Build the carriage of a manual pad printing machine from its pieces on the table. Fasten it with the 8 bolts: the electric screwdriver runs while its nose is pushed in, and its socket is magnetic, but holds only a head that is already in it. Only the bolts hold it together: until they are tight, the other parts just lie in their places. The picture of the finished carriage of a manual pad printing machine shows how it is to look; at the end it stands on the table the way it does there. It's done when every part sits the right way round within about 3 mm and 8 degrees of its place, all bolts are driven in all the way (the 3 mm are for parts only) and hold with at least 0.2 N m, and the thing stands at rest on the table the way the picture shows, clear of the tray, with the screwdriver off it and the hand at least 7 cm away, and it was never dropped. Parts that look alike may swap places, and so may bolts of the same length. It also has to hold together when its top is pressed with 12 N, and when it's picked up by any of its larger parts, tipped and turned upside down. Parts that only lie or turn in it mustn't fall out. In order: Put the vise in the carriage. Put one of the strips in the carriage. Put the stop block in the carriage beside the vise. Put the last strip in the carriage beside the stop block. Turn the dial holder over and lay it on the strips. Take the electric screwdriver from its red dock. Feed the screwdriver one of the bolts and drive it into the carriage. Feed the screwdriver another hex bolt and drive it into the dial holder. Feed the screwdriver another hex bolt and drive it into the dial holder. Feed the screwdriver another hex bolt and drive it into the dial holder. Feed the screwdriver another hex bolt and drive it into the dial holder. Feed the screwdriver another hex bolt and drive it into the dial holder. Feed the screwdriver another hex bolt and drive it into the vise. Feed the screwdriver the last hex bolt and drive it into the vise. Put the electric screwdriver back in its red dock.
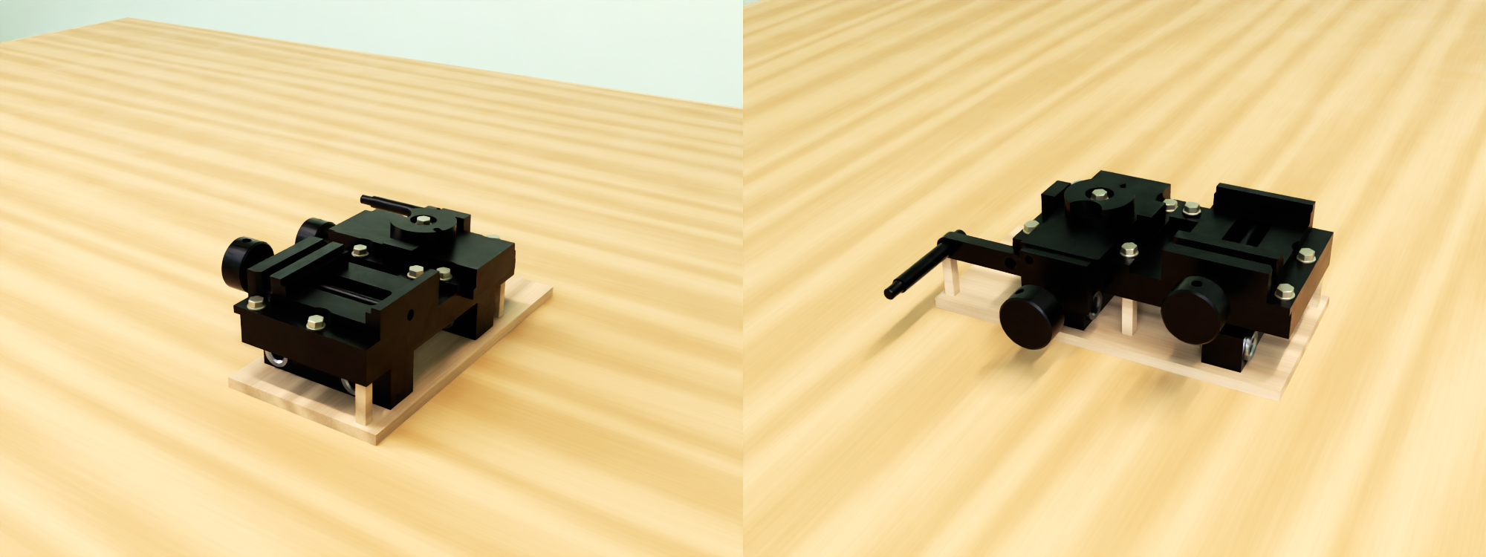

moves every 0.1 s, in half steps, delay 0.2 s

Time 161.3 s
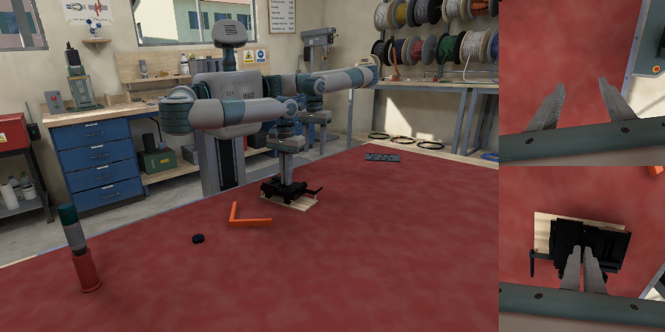C520 R524607486500600500425500566007e446534454 L560597538501600500425501566062e626526590

R506504506
R503502508
R499500509
R495500508
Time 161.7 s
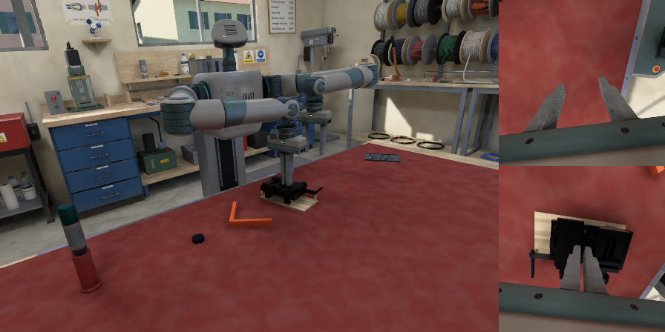C520 R525607486499600501425499566007e447534454 L560597538501600500425501566062e626526590

R494500506
R492500503
R494500502
R496500501
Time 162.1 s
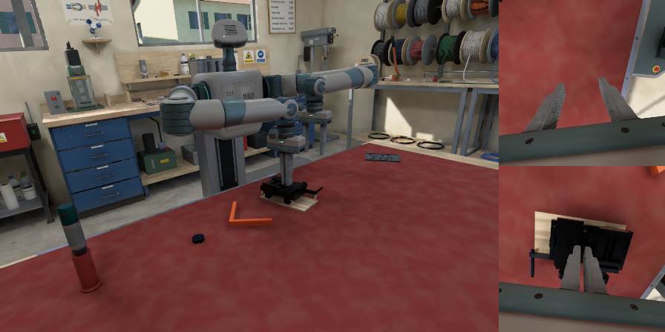C520 R525607486501600500425501566007e446534454 L560597538501600500425500566062e626526590

R499502503
hold
hold
hold
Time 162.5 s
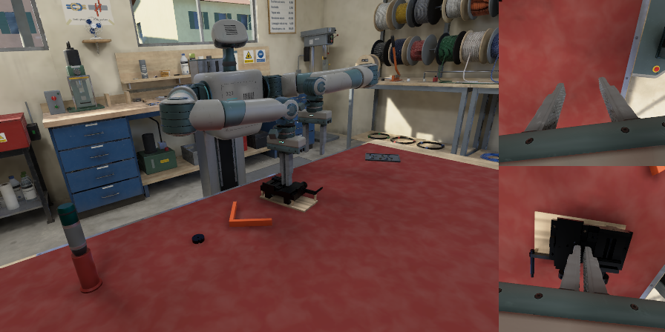C520 R525607486500600500425500566007e446534454 L560597538501600500425501566062e627526590

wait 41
R499498503500500500514
R499498503500500500508
hold
hold
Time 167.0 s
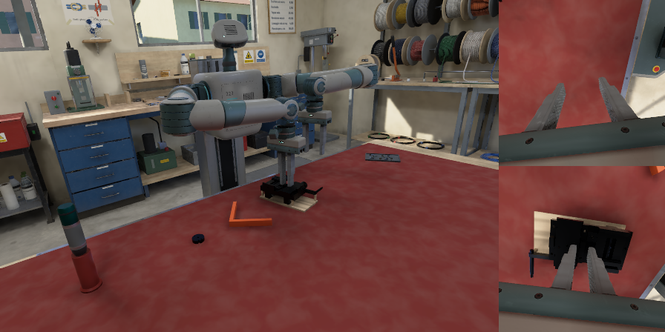C520 R525608486500600500425500566020e447534454 L560597538501600500425501566062e626526590

hold
R498490501
R498478501
R492458496500506500500
R483440489500516500500
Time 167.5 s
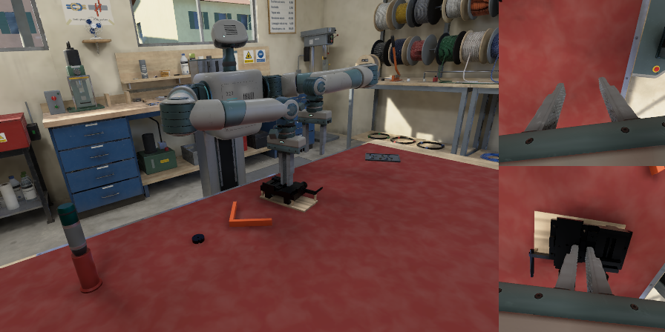C520 R525607486500600500425500566015e447534454 L560597538501600500425501566062e626526590

R463442473500538500500
R438462452500562500500
R420484437500582500500
R410496428502592499500
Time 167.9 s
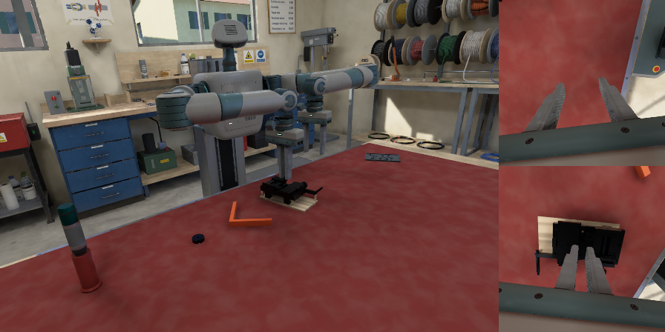C520 R523599484500600500431500572015e443530454 L560597538500600500425501566062e626526590

R408498427500594500500e393498498
R408498429500596500500
R411498430500596500500
R411498430500596500500
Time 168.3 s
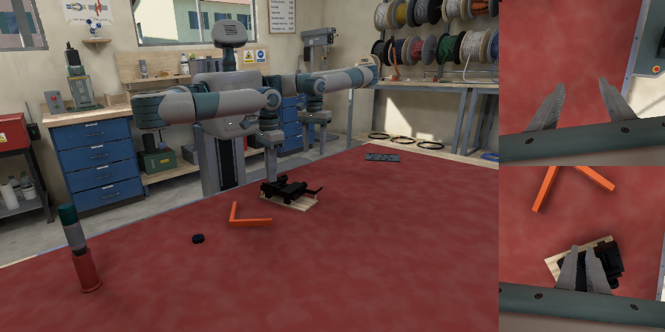C520 R511597475501600500467500594015e426529453 L560597538500600500425501566062e626526590

R410498428501596502500
R408498429501594502506
R408498429499594503500e414498520
R408498429498596501510
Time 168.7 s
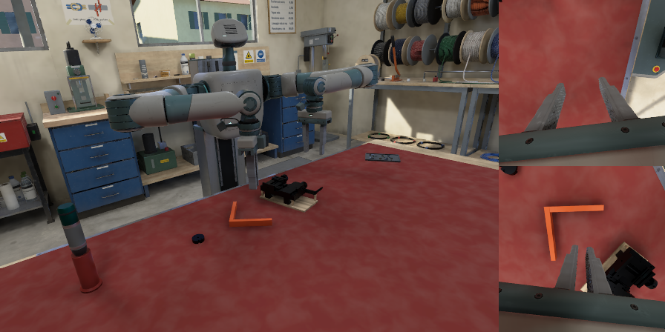C520 R494597461501600500529499596015e409529454 L560597538501600500425501566062e627526590

R408498429498596501500
R410496428500596500515
R410498426501594502500
R410500428501594502514e440500524
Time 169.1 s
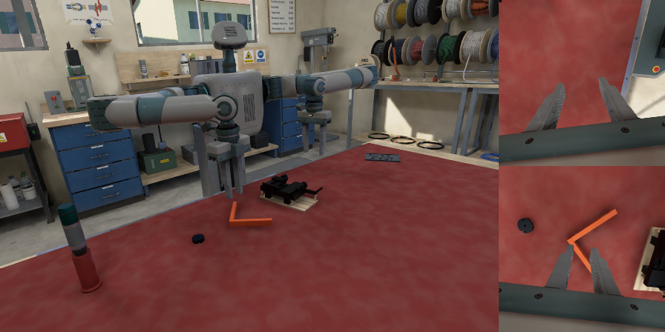C520 R479597449501600500575499566030e394530458 L560597538500600500425501566062e626527590

R411504430499594503500
R414512433498592501505
R427532444498578501500
R446556458498556501500
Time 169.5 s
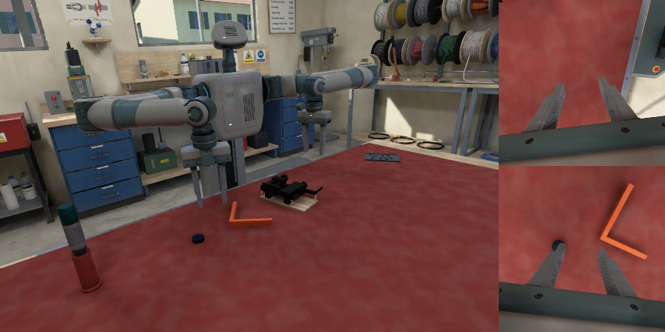C520 R464598437500600501599499517059e383530463 L560597538501600500425501566062e626526590

R468564475498534501500
R485558488
R495538498498506501500
hold
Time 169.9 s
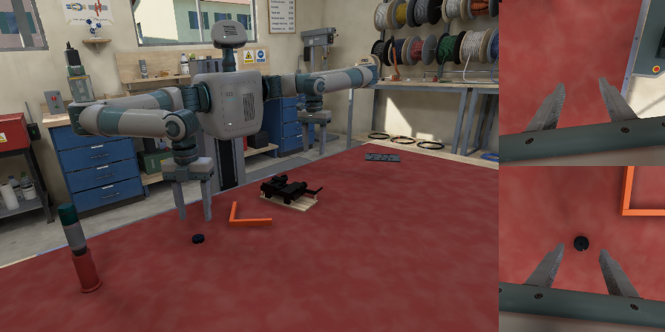C520 R453605428500600500598500479064e377533466 L560597538501600500425501566062e626526590

hold
hold
hold
hold
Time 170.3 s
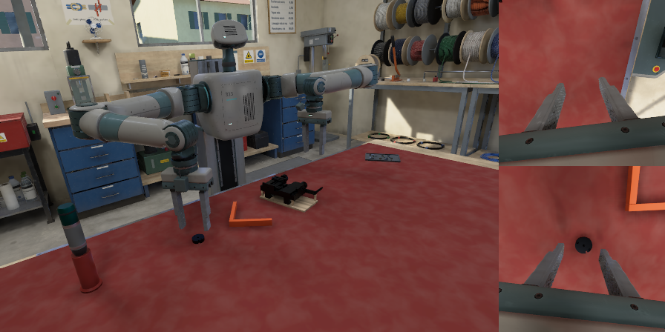C520 R453611428500600500597500477064e377535466 L560597538501600500425501566062e626526590

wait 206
R501500502500500500493
R501510504
R503522503500500500483
R504538505
R504546505
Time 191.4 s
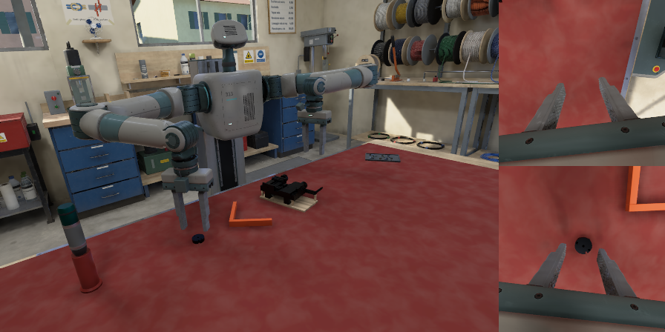C520 R453612428500600500597500477047e377535466 L560597538501600500425501566062e626526590

R504544505
R503534503
hold
R501508502
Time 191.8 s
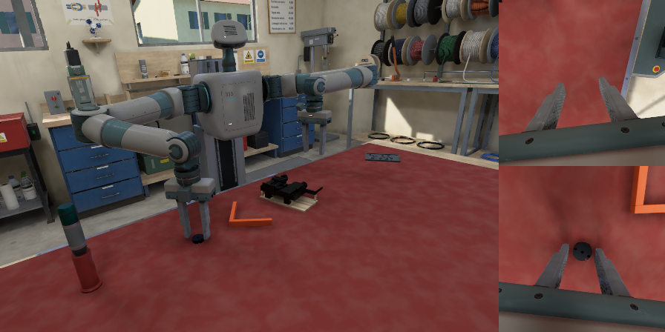C520 R454619428500600500597500477047e378538465 L560597538501600500425501566062e626526590

hold
hold
R499496503500500500460
R501496504500500500460
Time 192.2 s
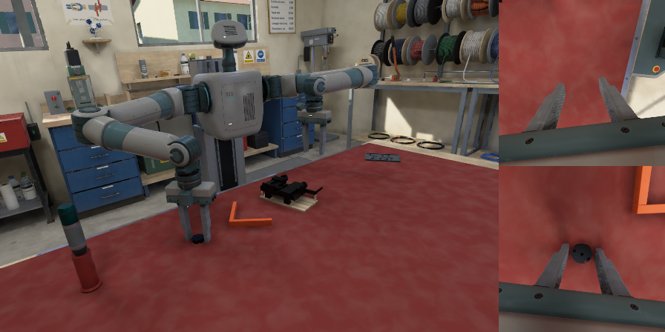C520 R454621428500600500597500477047e378539465 L560597538501600500425501566062e626526590

R501496502500500500460
R501498502500500500490
R501496502500500500490
R501496502500500500490
hold
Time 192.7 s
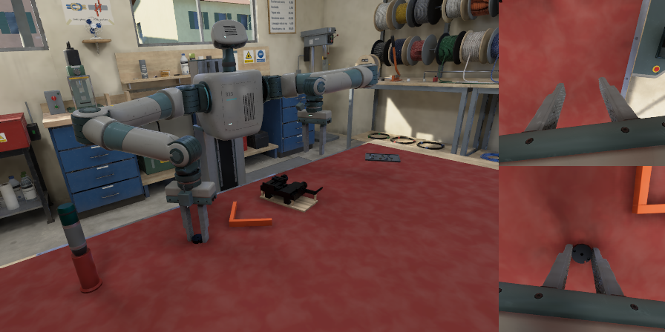C520 R454621428500600500597500477035e378539465 L560597538501600500425501566062e626526590

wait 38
R499494504
R499484504e504488499
R501464504
R504434505499498498500
R507410508501496496500
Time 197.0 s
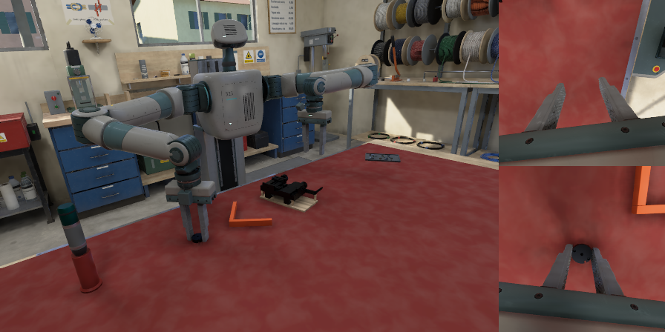C520 R454620428500600500597500477035e378539465 L560597538501600500425501566062e626526590

R521390516505488485500
R537384525509476473500
R557394541515462459500
R574408552519450446500 L498496501
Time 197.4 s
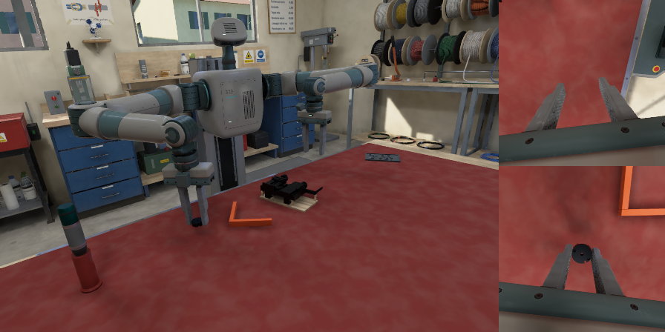C520 R456605430505600501598496481035e376534466 L560597538501600500425500566062e627525589

R586422561521444435500 L495492491495504504500
R591432565521442429500 L486484478489512510500
R595438568517442424500 L472468453480522520500
R595438568511446419500 L459454432470532530500
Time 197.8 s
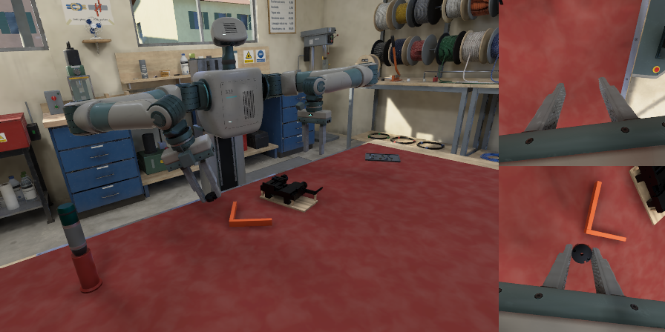C520 R468590438532593517594467506035e372533468 L559596537500600499426501567062e626525589

R592436567506450417500 L448442415462540537500
R589434564503456414500 L443434406455544540500
R586432562500460411500e501540502 L441428402451544541500
R586432561497466408500 L441424400448544538500
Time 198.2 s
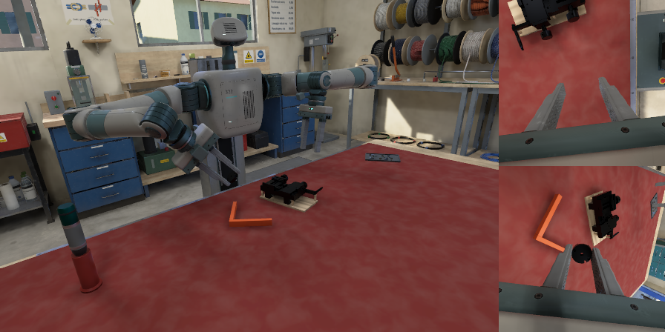C520 R483580449561570537564429529035e370537469 L552589525481597484439501580062e628528592

R585430559494472407500 L441424400445542537500
R583430559491480405500 L441422400440540534500
R580432558489486404500 L441422402438536533500
R576432558489492404500 L441420402435534532504
